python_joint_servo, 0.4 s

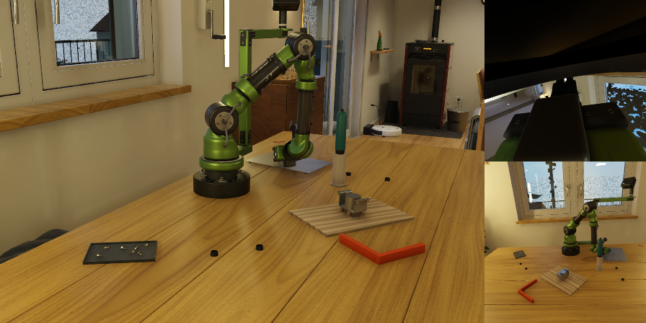R joints -40 44 6 137 71 75 -22, 46 337 791, -62 69 -37, -74 -67 0, 6. Camera 716 -1305 1244, -43 87 -26, 90 45 1
arm.servo_j([-0.691, 0.764, 0.112, 2.386, 1.245, 1.312, -0.375])
arm.gripper.move(0.006)

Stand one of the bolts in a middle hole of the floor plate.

arm.servo_j([-0.691, 0.783, 0.114, 2.379, 1.251, 1.310, -0.389])
arm.gripper.move(0.000)
